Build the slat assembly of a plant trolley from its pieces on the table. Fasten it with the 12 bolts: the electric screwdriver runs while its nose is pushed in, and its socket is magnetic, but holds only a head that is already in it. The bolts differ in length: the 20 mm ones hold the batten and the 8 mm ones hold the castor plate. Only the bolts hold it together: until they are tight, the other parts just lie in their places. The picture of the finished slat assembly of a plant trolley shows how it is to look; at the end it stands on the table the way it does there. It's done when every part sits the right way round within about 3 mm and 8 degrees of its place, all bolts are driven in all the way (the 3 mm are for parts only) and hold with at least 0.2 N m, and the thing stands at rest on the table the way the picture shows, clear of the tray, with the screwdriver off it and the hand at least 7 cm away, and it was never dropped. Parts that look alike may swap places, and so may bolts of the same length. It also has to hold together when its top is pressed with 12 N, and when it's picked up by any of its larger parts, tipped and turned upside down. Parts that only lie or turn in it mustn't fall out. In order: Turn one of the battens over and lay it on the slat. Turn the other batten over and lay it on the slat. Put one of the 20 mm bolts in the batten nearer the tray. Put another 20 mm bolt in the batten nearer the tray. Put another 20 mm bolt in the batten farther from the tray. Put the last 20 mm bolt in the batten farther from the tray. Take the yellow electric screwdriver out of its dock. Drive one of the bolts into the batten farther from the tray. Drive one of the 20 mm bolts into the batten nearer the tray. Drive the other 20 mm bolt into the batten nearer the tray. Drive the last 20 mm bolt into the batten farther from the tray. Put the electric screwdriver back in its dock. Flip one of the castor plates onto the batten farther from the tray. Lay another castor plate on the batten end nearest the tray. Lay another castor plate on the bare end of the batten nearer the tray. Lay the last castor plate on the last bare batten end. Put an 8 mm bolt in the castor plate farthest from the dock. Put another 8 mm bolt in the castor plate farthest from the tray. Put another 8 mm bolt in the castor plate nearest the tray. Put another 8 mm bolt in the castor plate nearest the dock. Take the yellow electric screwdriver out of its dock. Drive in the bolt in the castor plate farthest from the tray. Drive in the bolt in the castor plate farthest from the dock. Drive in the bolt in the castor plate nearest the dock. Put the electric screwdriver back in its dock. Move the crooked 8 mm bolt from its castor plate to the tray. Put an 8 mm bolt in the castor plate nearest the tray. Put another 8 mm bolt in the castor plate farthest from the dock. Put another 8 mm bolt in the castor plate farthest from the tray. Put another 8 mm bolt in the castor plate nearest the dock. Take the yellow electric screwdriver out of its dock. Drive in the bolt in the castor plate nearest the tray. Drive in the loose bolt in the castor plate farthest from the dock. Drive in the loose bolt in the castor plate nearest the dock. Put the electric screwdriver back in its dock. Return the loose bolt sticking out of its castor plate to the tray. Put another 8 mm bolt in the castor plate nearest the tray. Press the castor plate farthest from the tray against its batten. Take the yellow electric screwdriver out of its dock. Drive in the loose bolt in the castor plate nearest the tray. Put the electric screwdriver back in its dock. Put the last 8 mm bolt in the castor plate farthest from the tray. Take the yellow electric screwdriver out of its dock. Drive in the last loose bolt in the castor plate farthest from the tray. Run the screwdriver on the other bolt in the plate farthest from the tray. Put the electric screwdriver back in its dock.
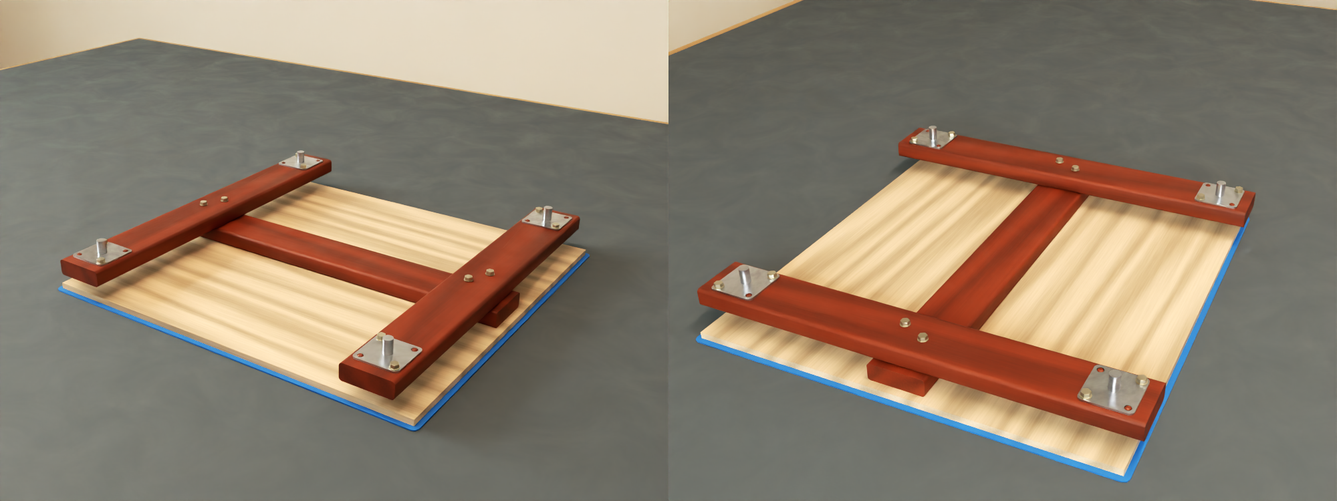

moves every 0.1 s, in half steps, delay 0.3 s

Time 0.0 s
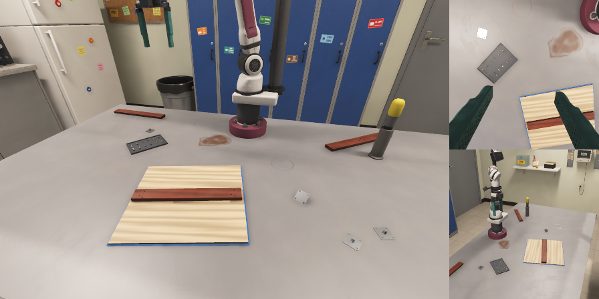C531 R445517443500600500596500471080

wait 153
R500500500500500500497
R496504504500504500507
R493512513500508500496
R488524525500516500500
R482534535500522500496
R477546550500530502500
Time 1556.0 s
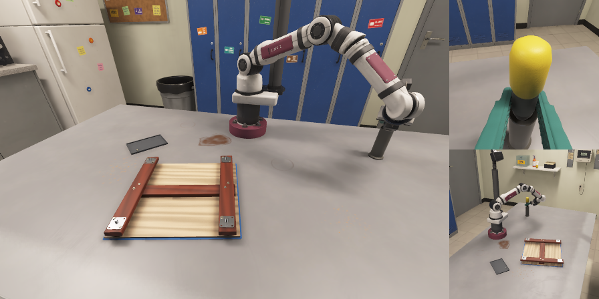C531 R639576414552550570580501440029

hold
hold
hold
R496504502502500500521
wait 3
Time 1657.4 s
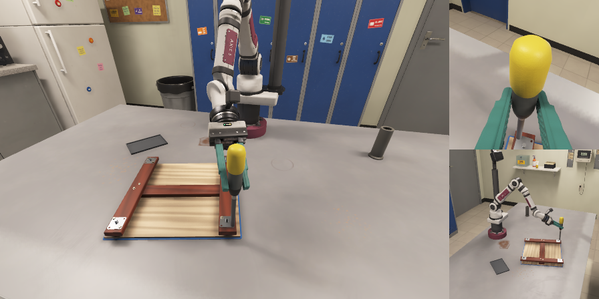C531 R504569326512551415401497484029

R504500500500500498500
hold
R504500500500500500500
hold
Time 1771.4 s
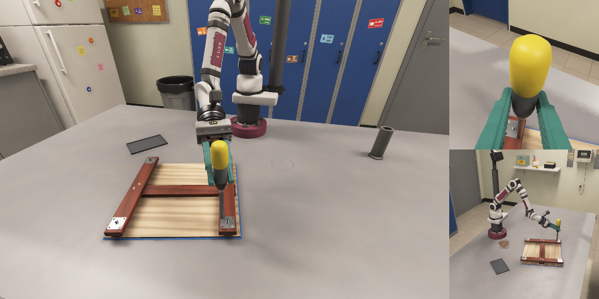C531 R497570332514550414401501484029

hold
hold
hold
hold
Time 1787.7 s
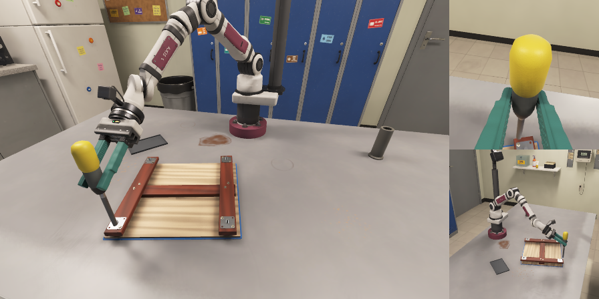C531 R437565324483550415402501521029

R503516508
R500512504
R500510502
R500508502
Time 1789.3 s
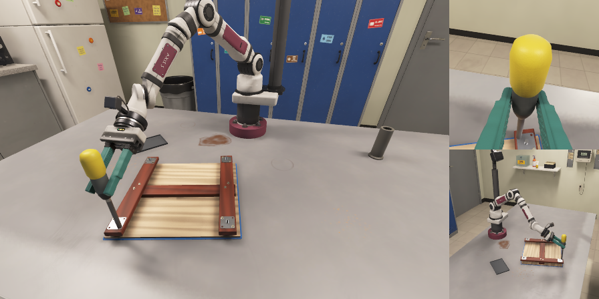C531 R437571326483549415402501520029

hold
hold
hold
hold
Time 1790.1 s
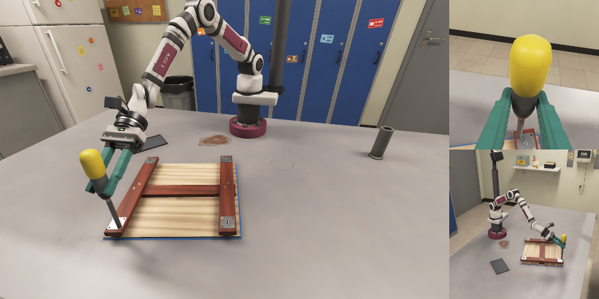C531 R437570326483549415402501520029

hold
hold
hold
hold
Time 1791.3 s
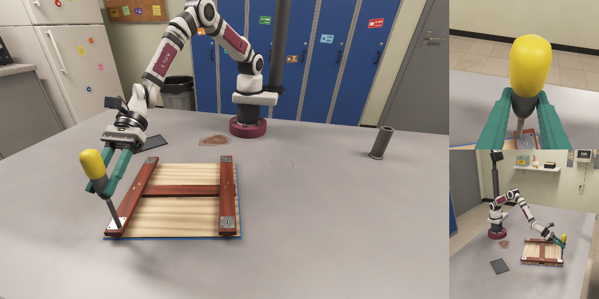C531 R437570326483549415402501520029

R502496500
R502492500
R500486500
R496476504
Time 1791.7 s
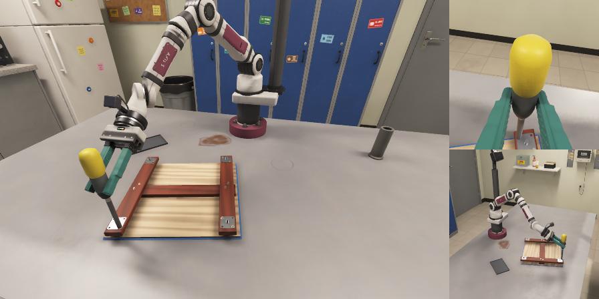C531 R437570326483550415402501521029

R493476509
R485482517
R478490524
R476500526
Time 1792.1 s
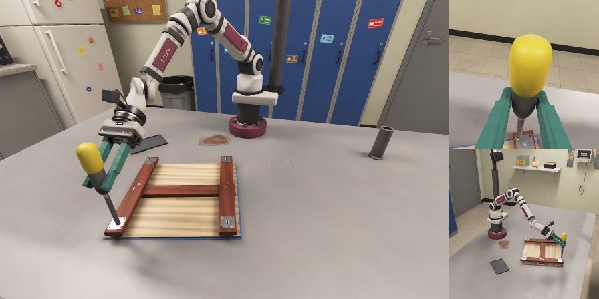C531 R437567327483550415402501521029

R479508521
R487514513
R494518504
R500516502
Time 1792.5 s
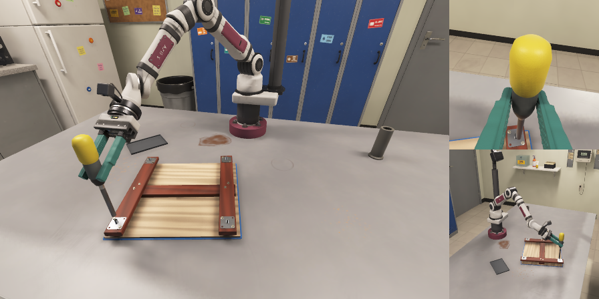C531 R432566332483550415402501521029

R502512502
R500508500
R500508500
R500510500
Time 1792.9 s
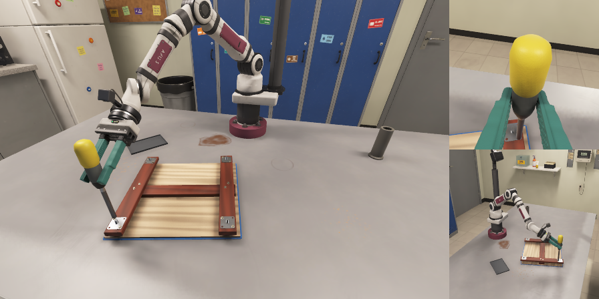C531 R431569333482550415402501521029

R498510500
R498510500
hold
R502508500
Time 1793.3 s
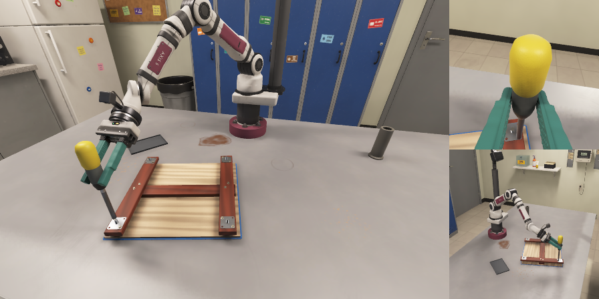C531 R431570333482549415402500521029

hold
hold
hold
R500506502
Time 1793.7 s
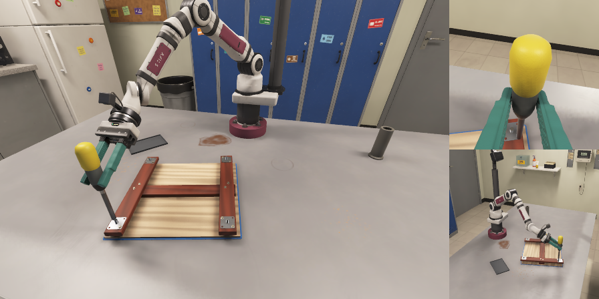C531 R431570333483549415402500520029

hold
hold
hold
hold
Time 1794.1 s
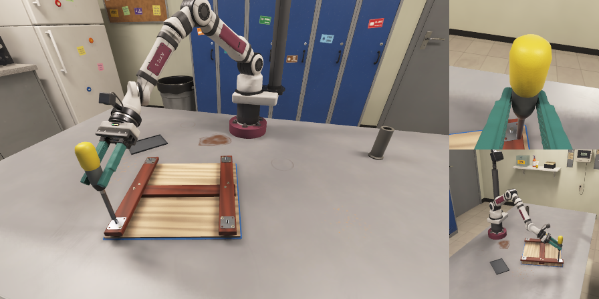C531 R431570333483549415402501520029

hold
hold
hold
hold
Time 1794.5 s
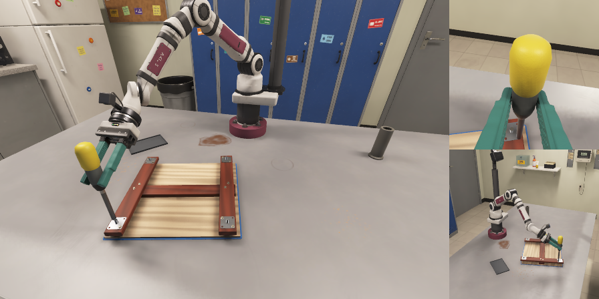C531 R431570333483549415402501520029

hold
hold
hold
hold
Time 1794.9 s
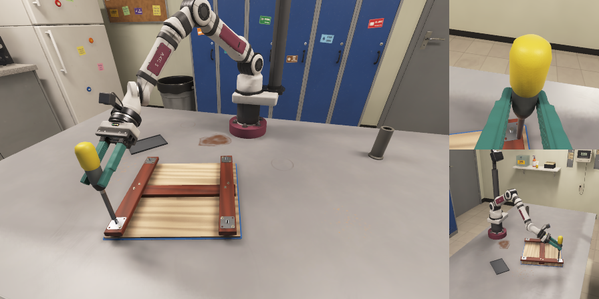C531 R431570333482549415402501520029

hold
hold
hold
hold
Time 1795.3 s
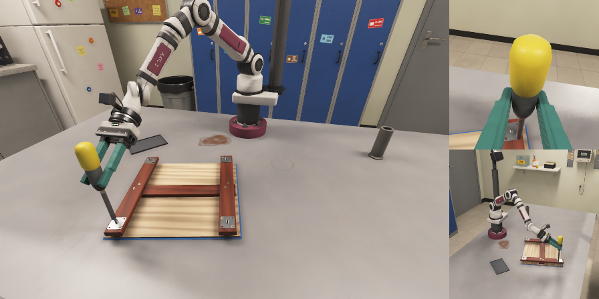C531 R431570333482549415402501520029

hold
hold
hold
hold
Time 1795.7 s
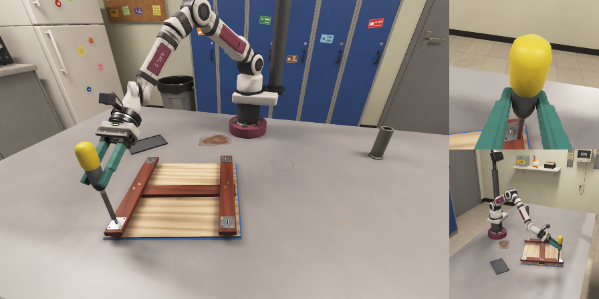C531 R431570333482549415402501521029

hold
hold
hold
hold
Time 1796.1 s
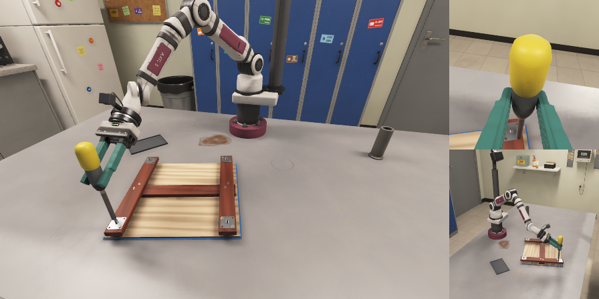C531 R431570333482549415402501521029

hold
hold
hold
hold
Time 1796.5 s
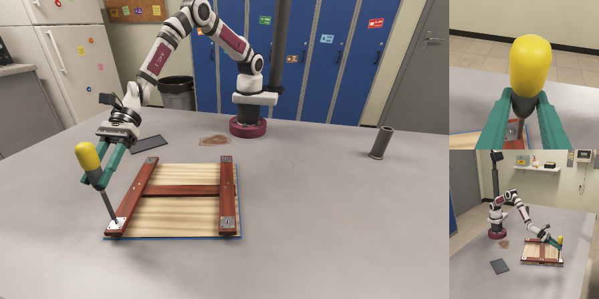C531 R431570333482549415402501521029

hold
hold
hold
hold
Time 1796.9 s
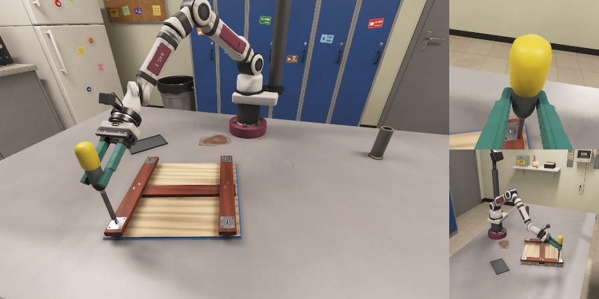C531 R431570333482549415402501521029

hold
hold
hold
hold
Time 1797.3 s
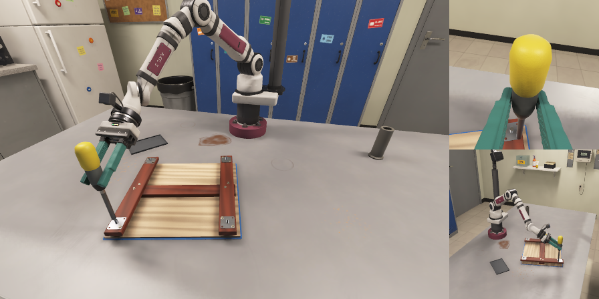C531 R431570333482549415402501521029

hold
hold
hold
hold
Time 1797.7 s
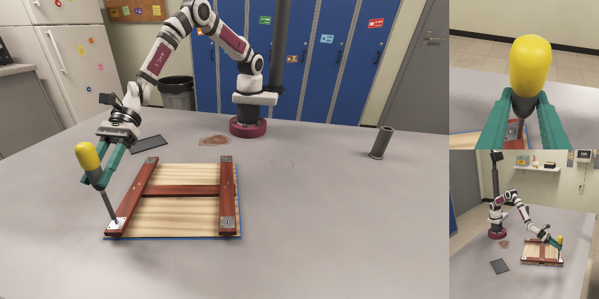C531 R431570333482549415402501521029

hold
hold
hold
hold
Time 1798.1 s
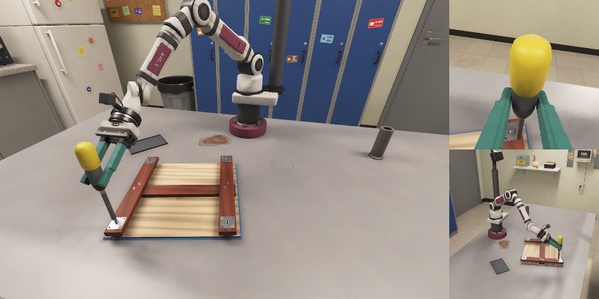C531 R431570333482549415402501521029

hold
hold
hold
hold
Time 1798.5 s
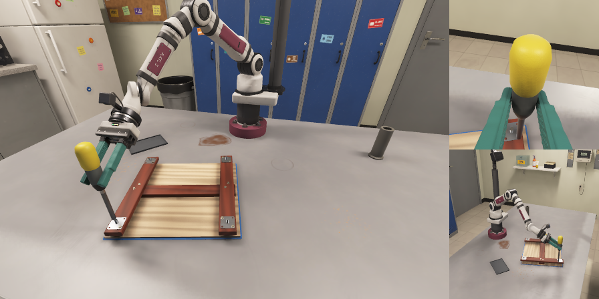C531 R431570333482549415402501521029

hold
hold
hold
hold
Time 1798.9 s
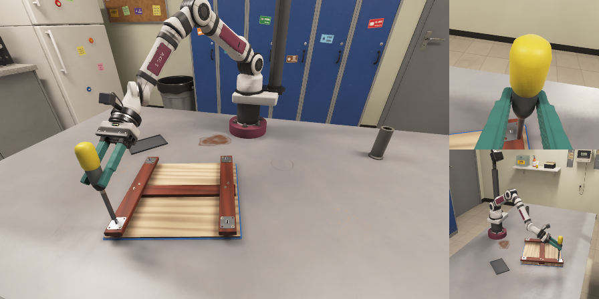C531 R431570333482549415402501521029

hold
hold
hold
hold
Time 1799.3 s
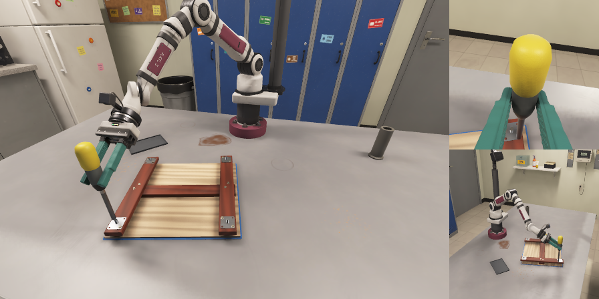C531 R431570333482549415402501521029

hold
hold
R502506500
R502504500
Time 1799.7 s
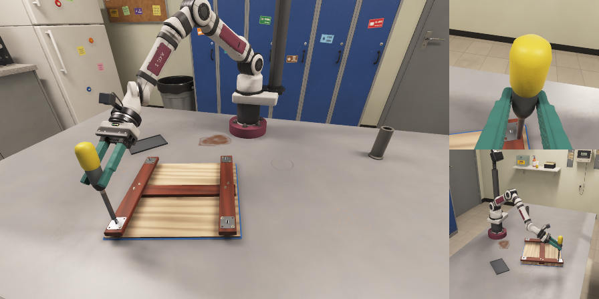C531 R431570333482549415402501521029

R500500500
R500494502
R502488504
R503478508502498500500
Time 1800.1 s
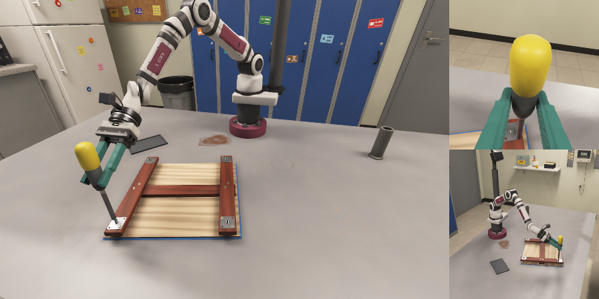C531 R431570333482549415402500521029

R501472520502496500500
R500472534500494500500
R502476552500488500500
R503482566500484500500
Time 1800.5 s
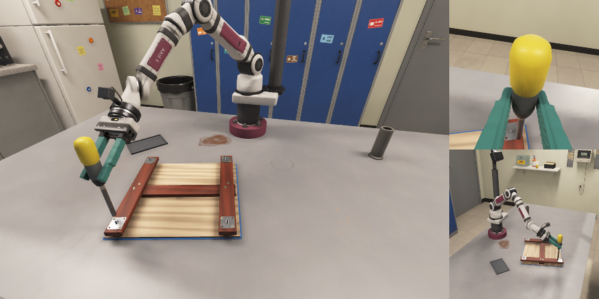C531 R431566335483550415402500519029

R505492576500484500500
R509504574500486498500
R510512559500488498500
R509514541500490498500
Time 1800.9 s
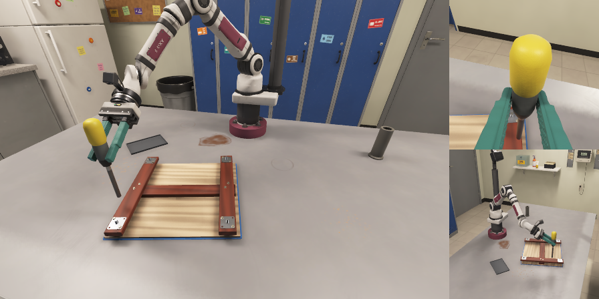C531 R432562346490550414401500512029

R504512524
R501508508502498500500
hold
R500500500
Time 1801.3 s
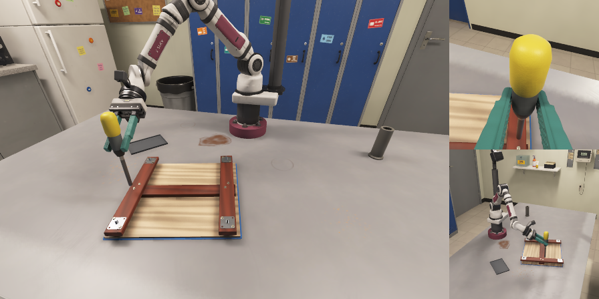C531 R434565357498549413400501504029

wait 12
R500500502
R498504504
R498508506
R499514508
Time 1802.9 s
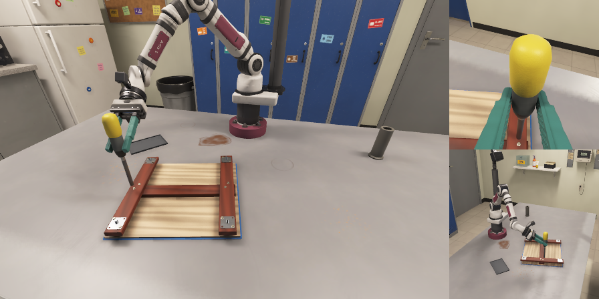C531 R434565358497550414400501504029

R501518508
R500516506
R500510504
R500506502
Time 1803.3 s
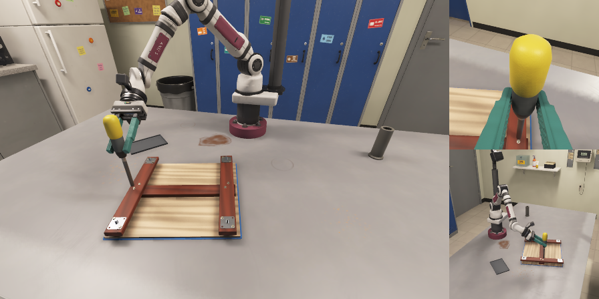C531 R433568359497550413400501504029

R502506502
R502508502
R502510502
hold
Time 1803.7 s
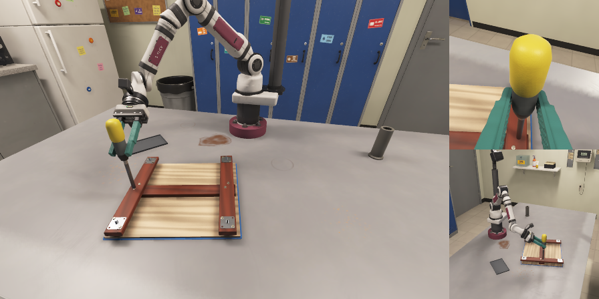C531 R433570360497550413400501504029

R502510500
hold
hold
R500508500
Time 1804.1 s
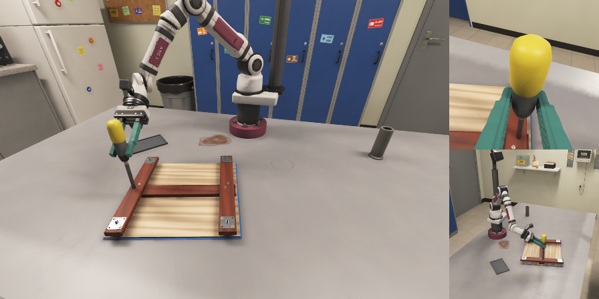C531 R433570360497549413400501504029

hold
hold
hold
hold
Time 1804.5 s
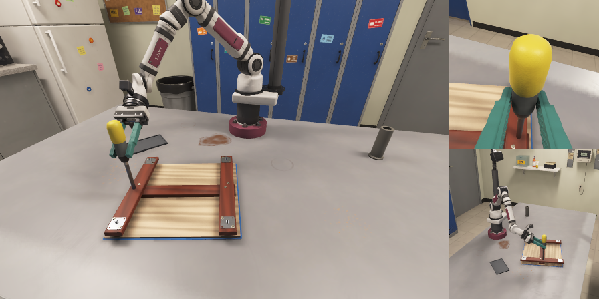C531 R433571360497550413400501503029

hold
hold
hold
hold
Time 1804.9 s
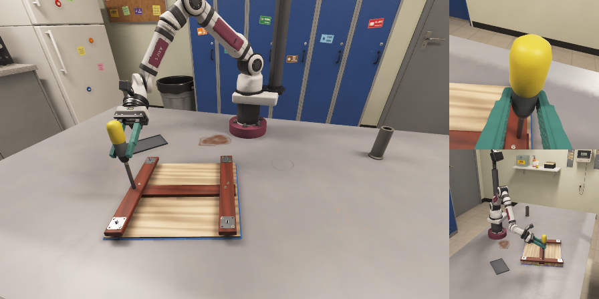C531 R433571360497550413400501504029

hold
hold
hold
hold
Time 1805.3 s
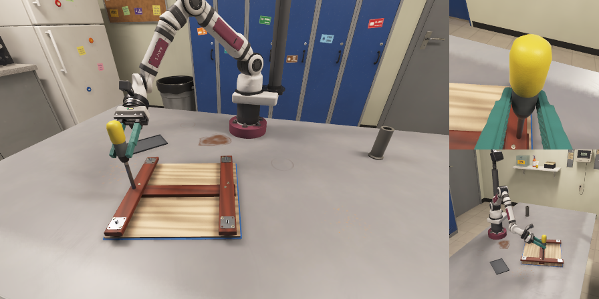C531 R433571360497550413400501504029

hold
hold
hold
hold
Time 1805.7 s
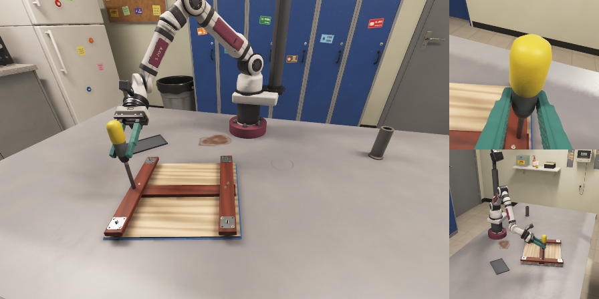C531 R433571360497550413400501504029

hold
hold
hold
hold
